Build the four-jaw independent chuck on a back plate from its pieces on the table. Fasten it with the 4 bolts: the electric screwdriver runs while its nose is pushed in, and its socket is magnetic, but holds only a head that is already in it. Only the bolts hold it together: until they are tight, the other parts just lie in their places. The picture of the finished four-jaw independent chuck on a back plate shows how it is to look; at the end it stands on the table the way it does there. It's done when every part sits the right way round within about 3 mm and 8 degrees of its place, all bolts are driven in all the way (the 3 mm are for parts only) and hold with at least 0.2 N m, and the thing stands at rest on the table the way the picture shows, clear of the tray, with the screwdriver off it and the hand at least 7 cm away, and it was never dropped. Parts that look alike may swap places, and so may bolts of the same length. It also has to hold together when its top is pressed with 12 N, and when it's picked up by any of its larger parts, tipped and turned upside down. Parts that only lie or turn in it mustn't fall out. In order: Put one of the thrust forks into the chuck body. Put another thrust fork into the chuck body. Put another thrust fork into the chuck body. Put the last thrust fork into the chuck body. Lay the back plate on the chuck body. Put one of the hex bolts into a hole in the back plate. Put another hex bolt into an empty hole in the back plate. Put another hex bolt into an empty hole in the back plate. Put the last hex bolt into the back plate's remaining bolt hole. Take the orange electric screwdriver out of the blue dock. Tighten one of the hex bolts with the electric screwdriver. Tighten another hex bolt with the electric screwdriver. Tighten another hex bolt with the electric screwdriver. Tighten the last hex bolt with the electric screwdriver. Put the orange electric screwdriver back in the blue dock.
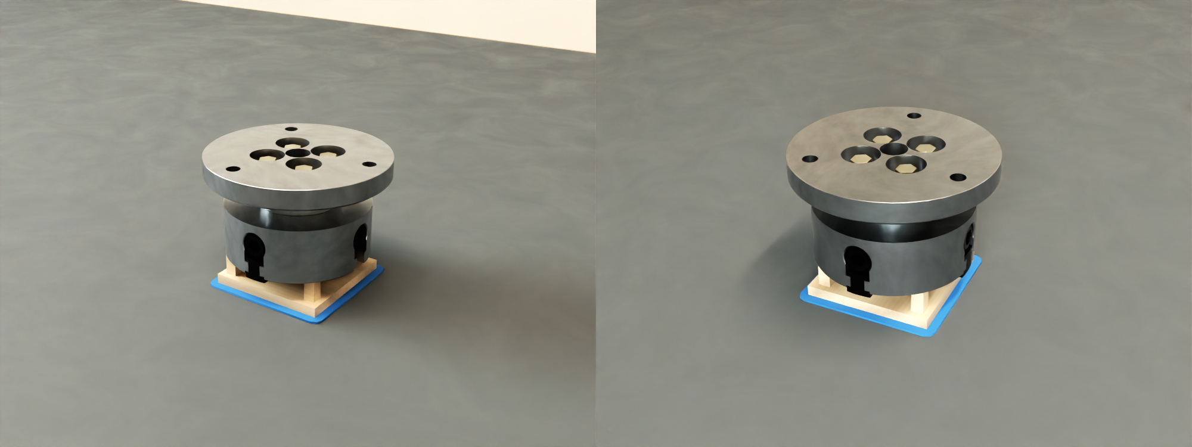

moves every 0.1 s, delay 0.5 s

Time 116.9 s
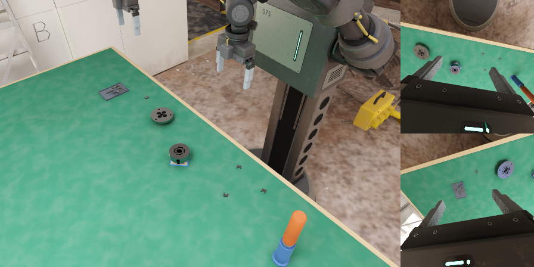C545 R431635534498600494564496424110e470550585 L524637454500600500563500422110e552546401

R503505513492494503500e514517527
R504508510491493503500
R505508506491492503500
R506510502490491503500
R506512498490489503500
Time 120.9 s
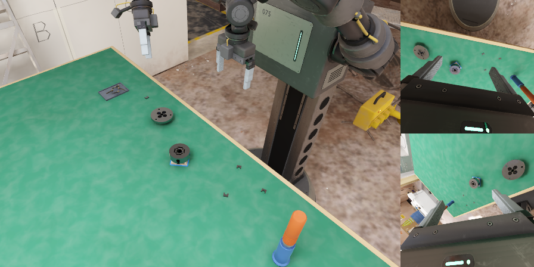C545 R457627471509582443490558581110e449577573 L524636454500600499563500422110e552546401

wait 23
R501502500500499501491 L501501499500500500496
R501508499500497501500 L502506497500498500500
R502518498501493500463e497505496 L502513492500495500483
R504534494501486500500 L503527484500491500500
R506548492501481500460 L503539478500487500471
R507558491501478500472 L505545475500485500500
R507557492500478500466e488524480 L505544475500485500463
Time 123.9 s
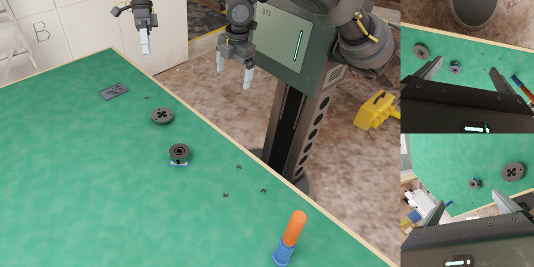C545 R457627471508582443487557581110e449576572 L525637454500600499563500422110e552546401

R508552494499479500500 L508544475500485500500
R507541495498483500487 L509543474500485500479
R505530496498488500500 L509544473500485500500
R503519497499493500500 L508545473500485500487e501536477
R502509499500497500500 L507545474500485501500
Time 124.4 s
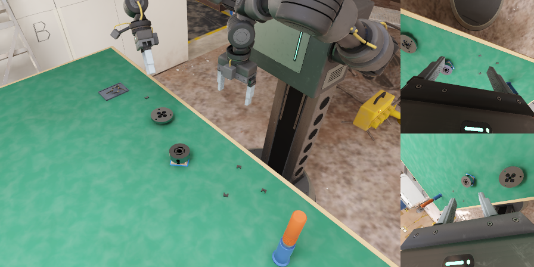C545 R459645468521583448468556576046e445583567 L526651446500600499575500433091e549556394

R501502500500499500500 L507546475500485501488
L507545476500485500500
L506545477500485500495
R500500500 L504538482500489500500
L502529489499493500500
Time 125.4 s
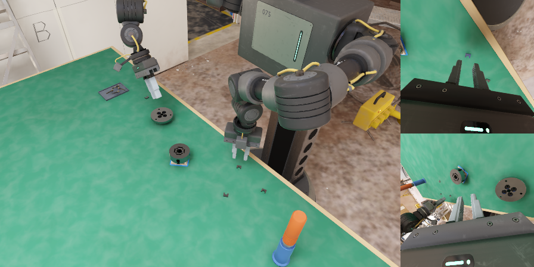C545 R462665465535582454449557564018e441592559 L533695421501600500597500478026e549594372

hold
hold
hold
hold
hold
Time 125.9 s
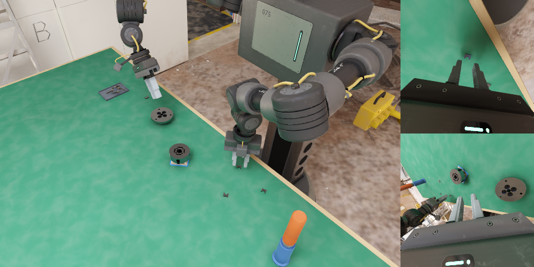C545 R462665466535582454449557564018e441593559 L533700420501600499598499481026e549599372

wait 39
R503500496 L500502500
R507501489 L500505500500501501500
R514503476e497498474 L500510499e499506500
R521505463 L500513499501502500503
R527506453 L500514499
R528506450 L500512499
R526507454 L499508500500500500496
R523507461e504503456 L500505501
R516507474
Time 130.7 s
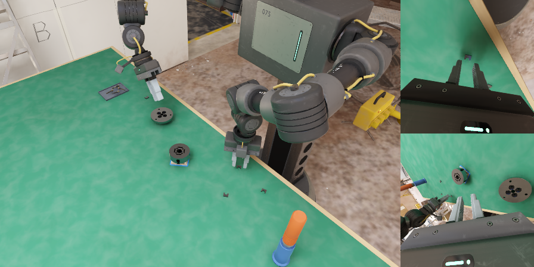C545 R465665462535582454449557564018e440592554 L533702420500600499598500480026e549600372

R508505487
R502504497
R500502500
hold
L500500500500500500482
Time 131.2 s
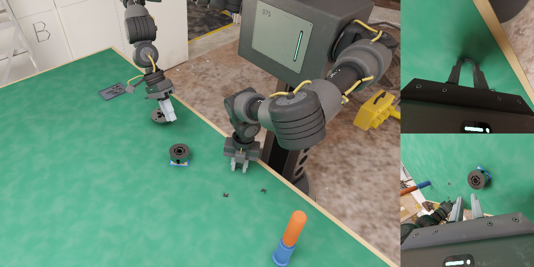C545 R477669439535582455449557564018e440594529 L532707420500600500598500479025e549604372

hold
hold
hold
hold
hold
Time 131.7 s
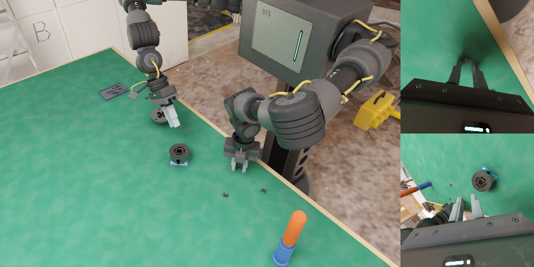C545 R479670436535582454449558564018e441595525 L532707420500600500598500479025e549604372

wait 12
L500497500
L500494500
L493485502504495503500
L483476505509489507500
L467471509517482511500
L454472511524476513500
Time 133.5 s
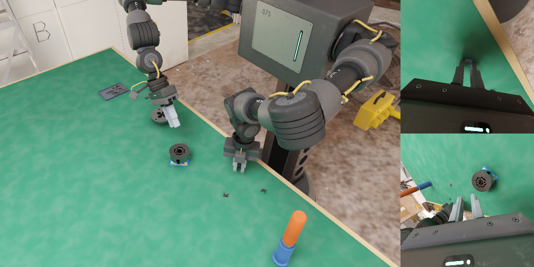C545 R479670436535582454449557564018e441595525 L532707420500600500598500479014e549604372

L445474513529473513500
L442475513531473511500e533522479
L442475513532475509500
L443476512533477508500
L448478511532479506500
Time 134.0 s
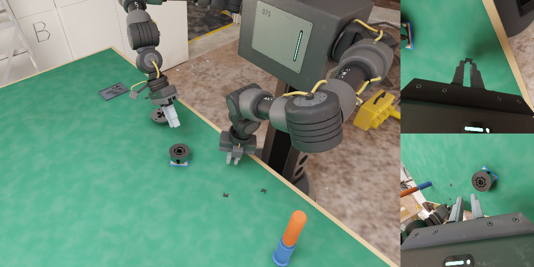C545 R479670436535582454449558564018e441595526 L524698423489598515599511497014e555601366

L454479509530482504500
L465483507523487503500
L477489505516492502500
L488494503509496501500
hold
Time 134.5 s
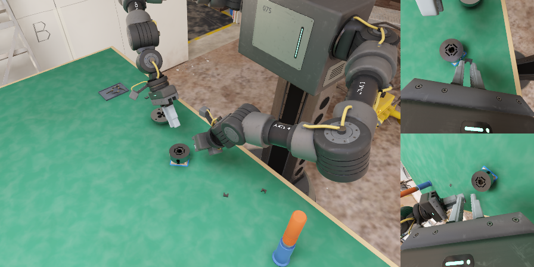C545 R479670436535582455449557564018e441594525 L496686429461576551588514546014e569611357

L499500501
hold
hold
hold
hold
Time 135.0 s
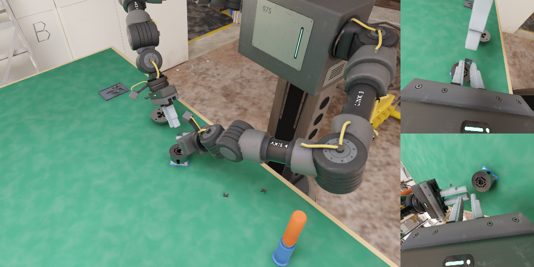C545 R479670436535582454449557564018e441594525 L483679432449558564578500562014e572623358

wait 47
R501500500500500500503
R502503500
R503506499500500499494
R504509497
R505511495500500499492
R506512495
R505510496
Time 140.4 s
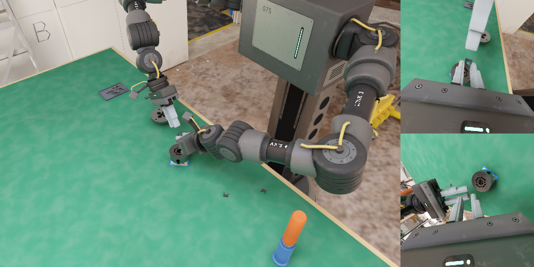C545 R479670436535582454449557564021e441594525 L483680432449558564578500562014e572623358

R504507498
R502504499
hold
hold
R500500500500500500487
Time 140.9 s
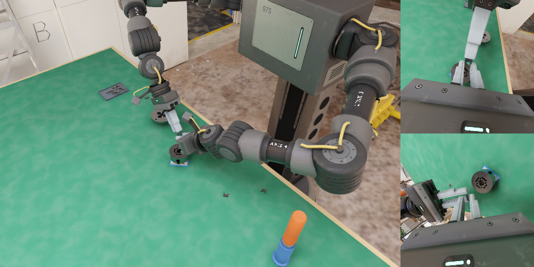C545 R481675434536581455449558564013e441598523 L483680432449558564578500562014e572623358

hold
hold
hold
hold
hold
hold
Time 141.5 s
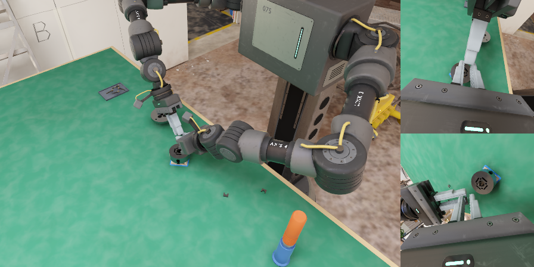C545 R482677433536581454449558564013e441599522 L483680432449558564578500562014e572623358

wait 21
L500499499500500501515
L500499499500500501511
hold
hold
L501499500
L503497497
L506494493
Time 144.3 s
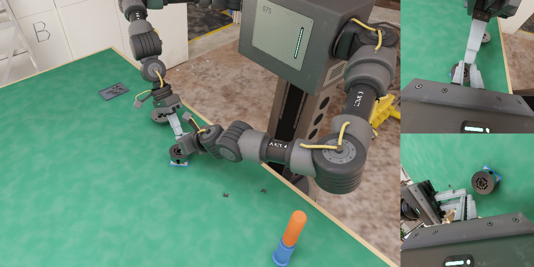C545 R482677433536581454449558564003e441599522 L483680432449558564578500562019e572623358

L510490488
R501501500502501500500 L519491483494503500500
R501503501505505501500 L534498477483509501500
R500508502511513502500 L545506474474515501500
R500515504519524504500 L550511473471519501500
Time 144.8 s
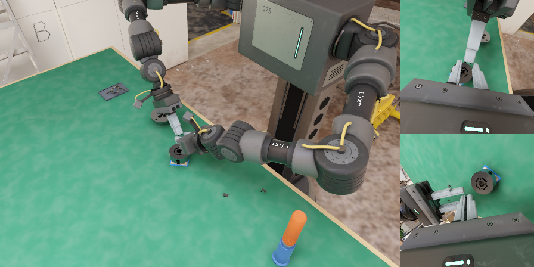C545 R482677433536581454449558564003e441599522 L484679431449557564578500562025e572623357

R500520505524532506500 L551514473472521499500
R500521506524536508500e521488449 L551517474474521498500
R499520506521535509500 L550518475475521497500e505474498
R499518506516531509500 L550519477476522496500
R499514504511522508500 L550517478477523494500
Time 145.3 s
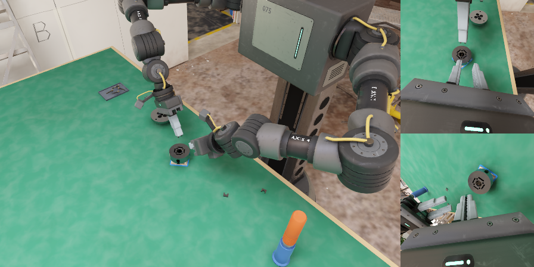C545 R482679434530586459457550575003e442598519 L498678421456571555586515549025e580614352

R499512503506512504500 L552520480478524493500
R499506501 L551519479478525492500
L550520477479525490500
L545519478482523490500e486495506
L535519484486519491500
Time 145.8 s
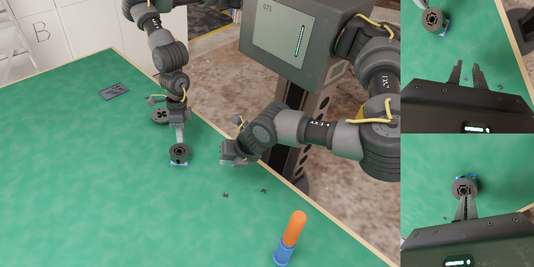C545 R482689436502598483503517598003e451594497 L523686408475591532597525506025e585600350

L522517490491513494500
L510513496
L503508499
L500503500499500499500
L500501500
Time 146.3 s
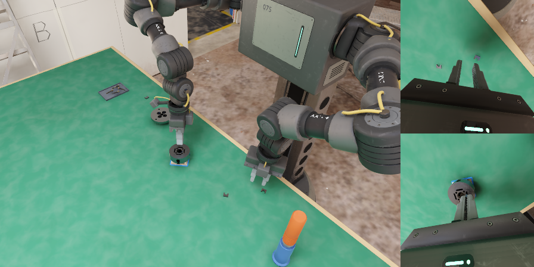C545 R482691437499599486510514599003e453595492 L546695398496600506592506462025e583597351

hold
hold
hold
hold
hold
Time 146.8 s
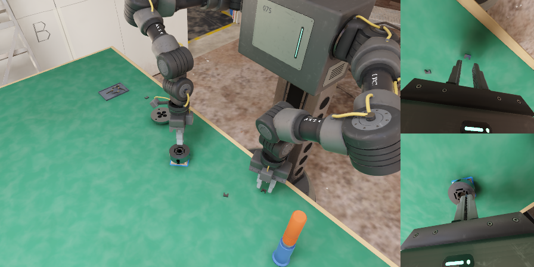C545 R482691437499599486510514599003e453596492 L550700396500600500589500454025e579599352

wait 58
R500502499500500501500
R499504498
R499505498
R499505499
R500505500
R500504500
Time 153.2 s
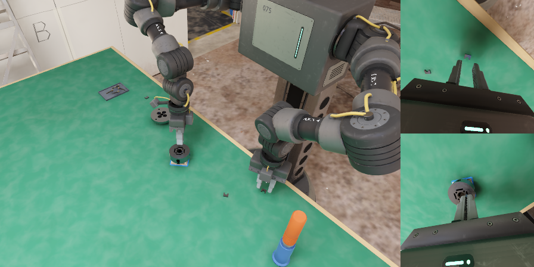C545 R482691437499599486509514599003e453596492 L550700396501600500589499454025e578599353

R500504500
R501504501
hold
R500501501
R500500502
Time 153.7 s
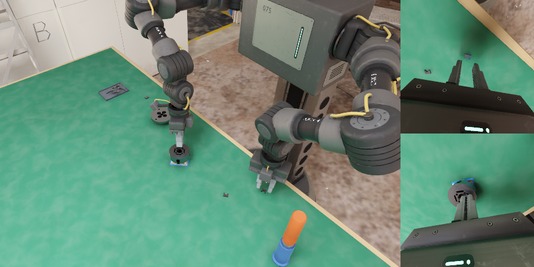C545 R482694436498599486509514599003e454597492 L550700396501600500589499454025e578599353

hold
R500500502501500500500
R499500502502500500500
R500500502503500500500
R501501502503500500500
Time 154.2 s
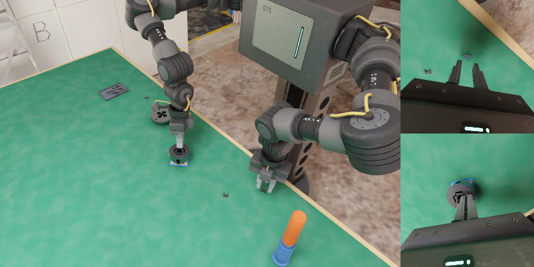C545 R482695436498599486509514599003e453598491 L550700396501600500589499454025e578599353

R501501502503500500500
R502501502504500500500
R501501501505500499500
R500501501505500499500
R500501501505500499500
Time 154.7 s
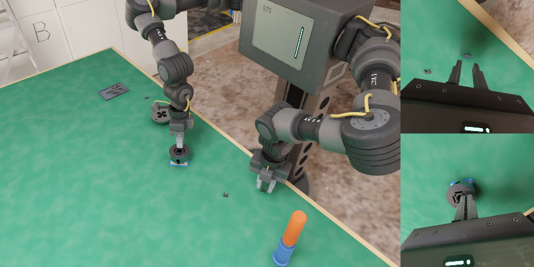C545 R482695437498599488509512599003e454598491 L550700396501600500589499454025e579599353

R500501500505500500500
R499502500505500500500
R499502500504500500500
hold
hold
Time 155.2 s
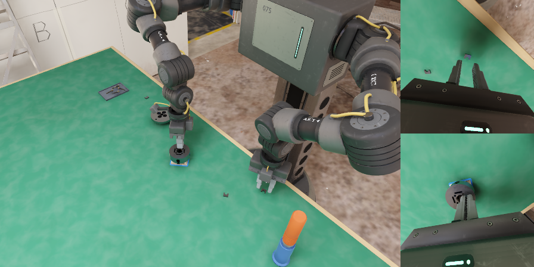C545 R482695436499600494509506599003e456598488 L550700396501600500589499454025e578599353

hold
hold
hold
hold
hold
